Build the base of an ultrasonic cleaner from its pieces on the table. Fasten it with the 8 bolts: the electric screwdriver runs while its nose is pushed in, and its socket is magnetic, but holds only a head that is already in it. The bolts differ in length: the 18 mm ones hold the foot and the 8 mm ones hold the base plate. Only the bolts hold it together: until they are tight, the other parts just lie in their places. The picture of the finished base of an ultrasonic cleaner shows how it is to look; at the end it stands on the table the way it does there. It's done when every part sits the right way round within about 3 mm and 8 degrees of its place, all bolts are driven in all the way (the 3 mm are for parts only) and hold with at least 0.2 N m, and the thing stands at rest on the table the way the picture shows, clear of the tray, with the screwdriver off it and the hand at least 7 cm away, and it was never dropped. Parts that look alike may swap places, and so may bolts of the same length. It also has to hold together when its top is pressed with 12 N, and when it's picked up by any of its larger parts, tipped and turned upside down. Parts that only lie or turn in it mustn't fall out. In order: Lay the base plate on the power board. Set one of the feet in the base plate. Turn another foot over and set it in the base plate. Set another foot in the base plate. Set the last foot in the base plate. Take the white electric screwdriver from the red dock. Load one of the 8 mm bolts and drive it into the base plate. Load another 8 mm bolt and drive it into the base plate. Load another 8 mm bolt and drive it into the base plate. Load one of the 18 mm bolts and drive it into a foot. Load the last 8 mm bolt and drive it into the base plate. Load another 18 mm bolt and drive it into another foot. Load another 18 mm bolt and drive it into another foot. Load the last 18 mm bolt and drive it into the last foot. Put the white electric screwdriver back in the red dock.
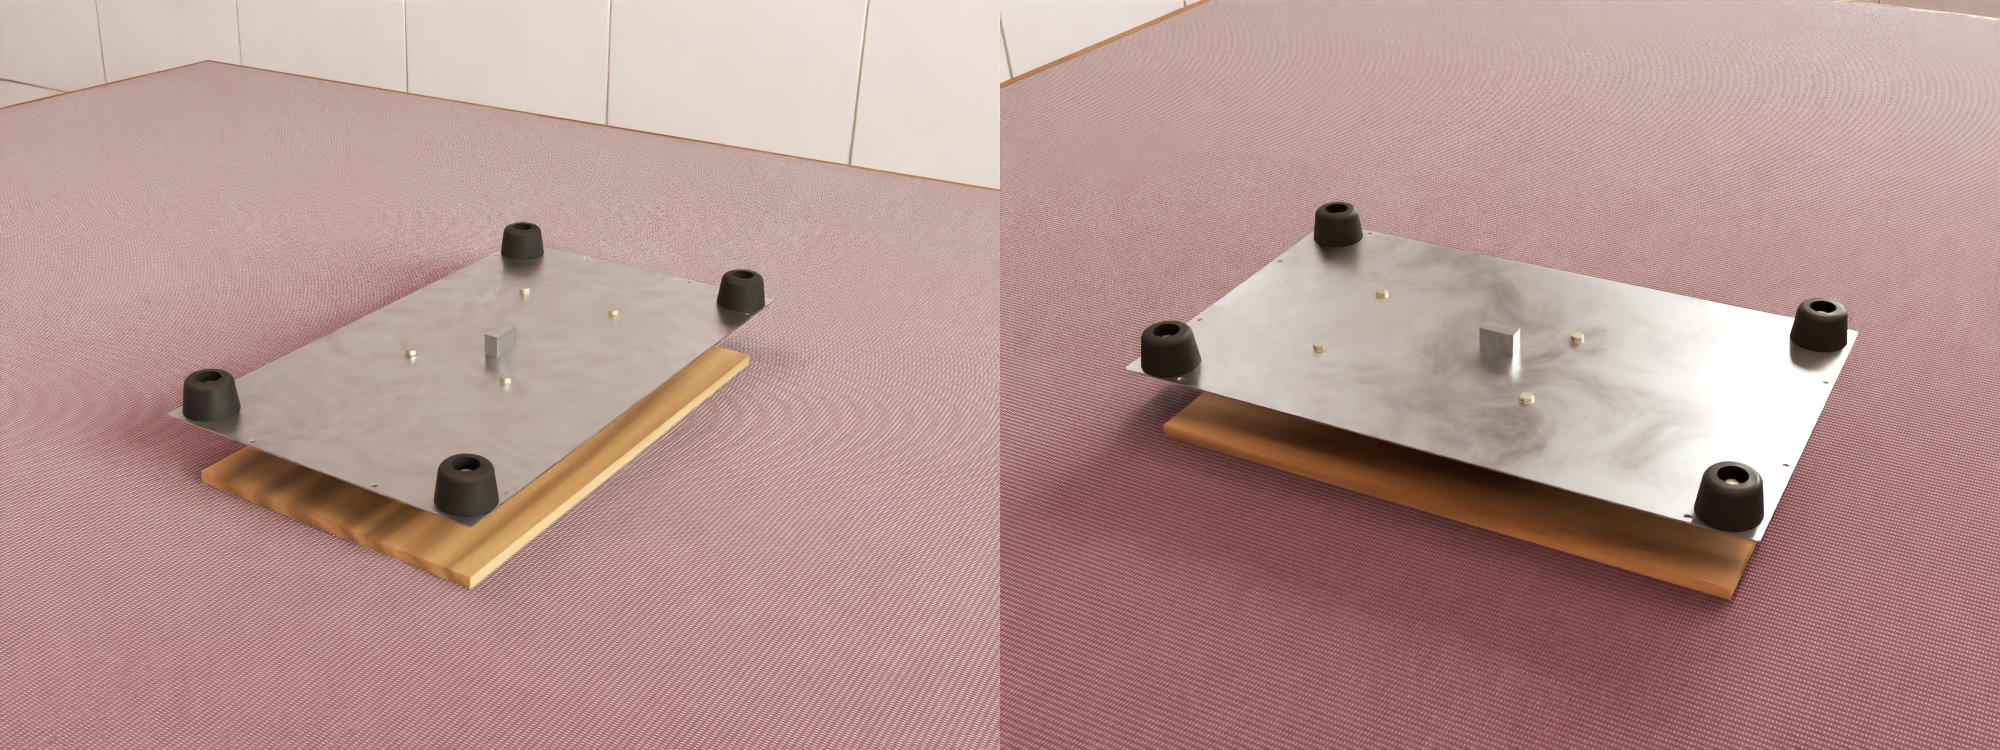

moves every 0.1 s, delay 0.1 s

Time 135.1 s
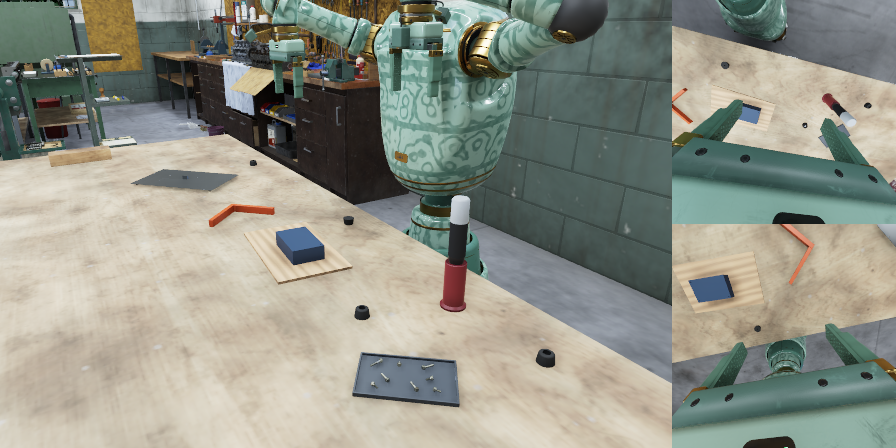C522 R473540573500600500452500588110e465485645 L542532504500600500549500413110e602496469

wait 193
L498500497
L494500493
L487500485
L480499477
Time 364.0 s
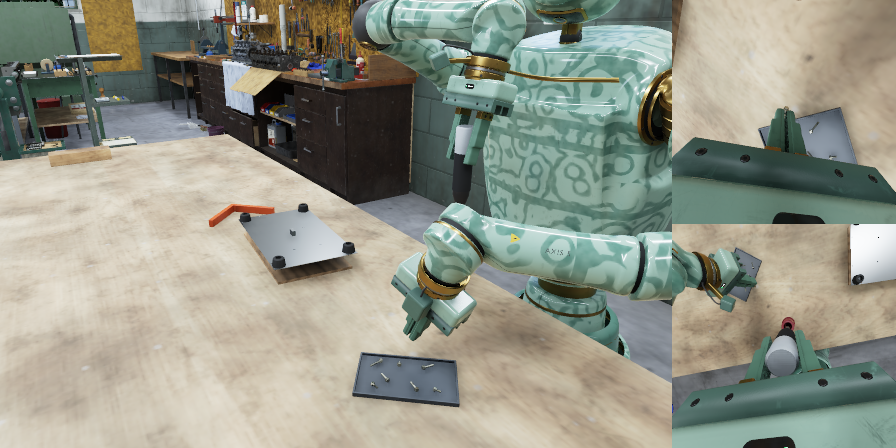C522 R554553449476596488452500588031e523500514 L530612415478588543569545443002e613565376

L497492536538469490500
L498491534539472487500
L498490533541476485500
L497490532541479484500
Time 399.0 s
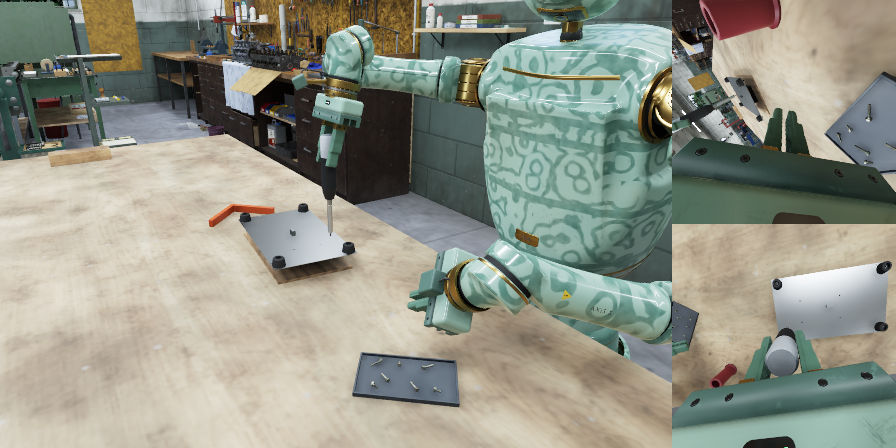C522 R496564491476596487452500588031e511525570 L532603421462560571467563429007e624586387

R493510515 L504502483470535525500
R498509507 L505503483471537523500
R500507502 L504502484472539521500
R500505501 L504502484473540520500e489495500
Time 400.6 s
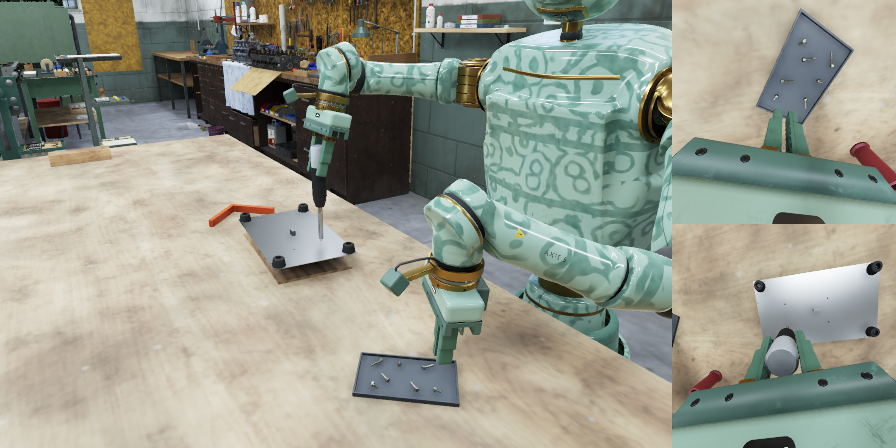C522 R492571499476596488452500588031e513530576 L539609393498600507498493600007e609576386

L503511494495516499500
L501511498498507500500
L500509500
L500505501500500500500
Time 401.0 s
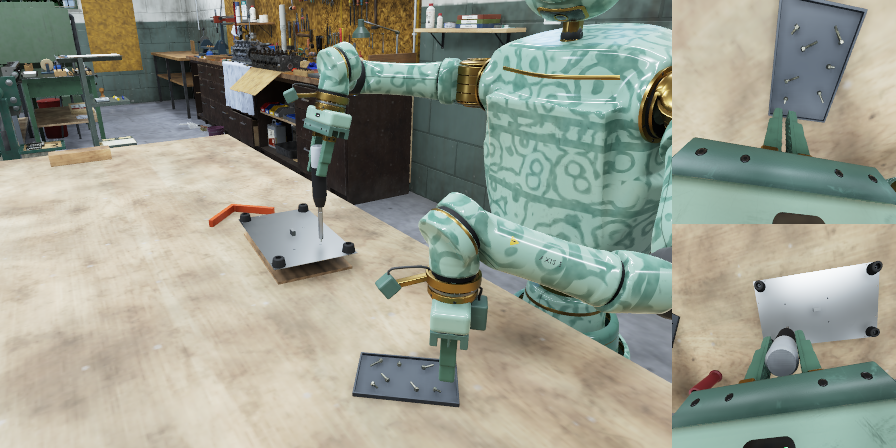C522 R492571499476596488452500588031e513530577 L540614390501600500524500597007e609577387

hold
hold
L501500500
hold
hold
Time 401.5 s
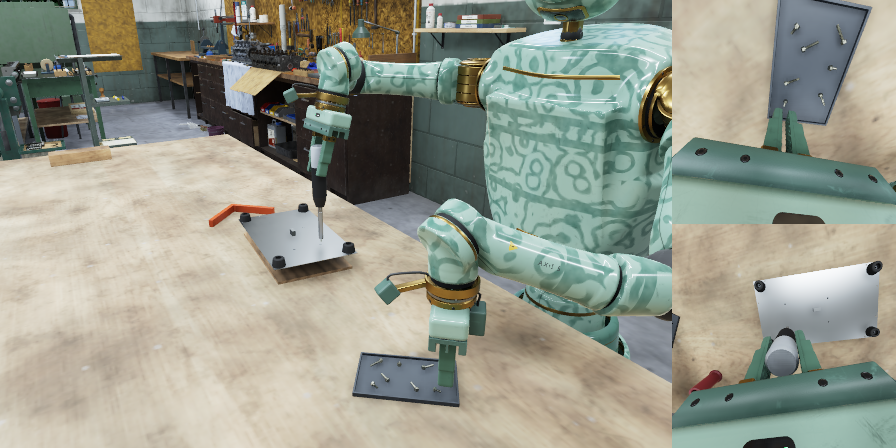C522 R492571499476596488452500588031e513530576 L540616390502600500524500597007e609578388

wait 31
R501500500 L500501500
R500501500 L500502500500499500500
R500502500 L500504500500498500500
R500501501 L500505500500498501500
R501501501 L500506501500498501500
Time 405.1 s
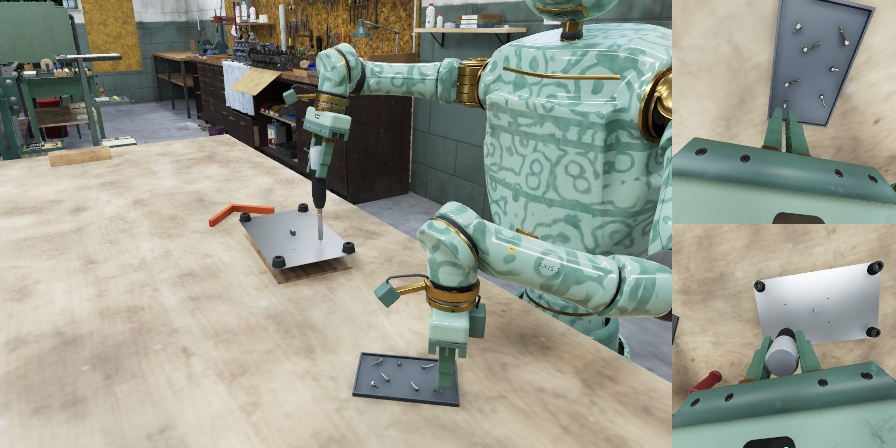C522 R492572498476596488452500588031e513531576 L539617390502600500523500597007e609579388

R501501500 L500505500
R500501500 L500504500
R500502500 L500504500
R500504500 L501504500
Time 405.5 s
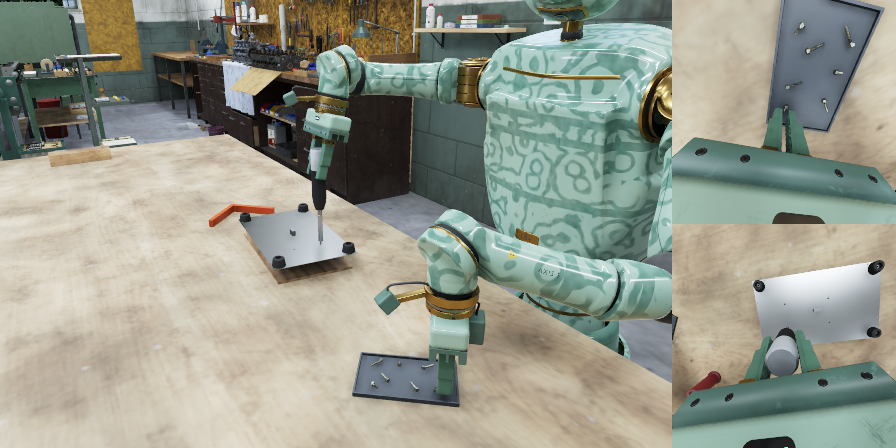C522 R492573499476596488452499588031e513531576 L539619390501600500521500598007e610580389

R501504500 L501503500
R500504500 L500502500
R500504500 L500502500
hold
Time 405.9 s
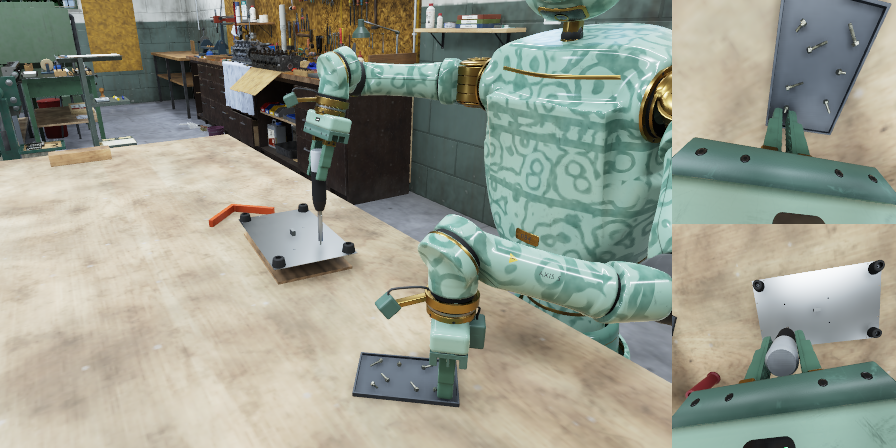C522 R492573498476596488452499588031e513531576 L539621390501600500521500598007e610581390

hold
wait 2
R501502500
hold
hold
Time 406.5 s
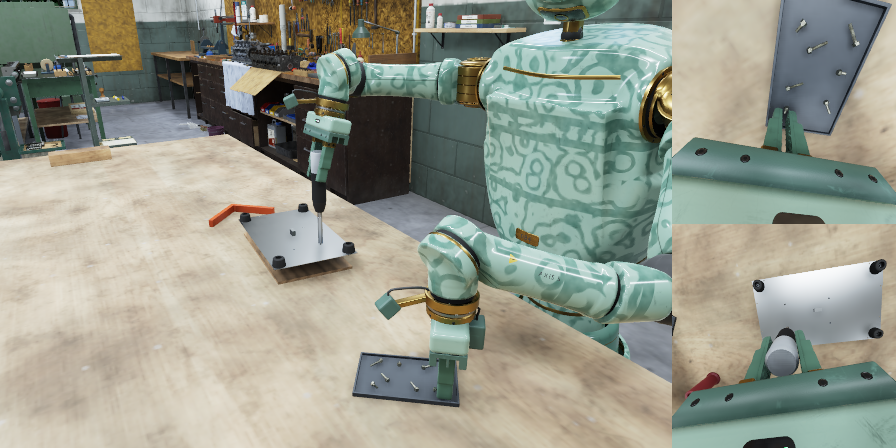C522 R492574498476596488452499588031e513532577 L539621390501600500521500598007e610581390

hold
hold
R500502501
hold
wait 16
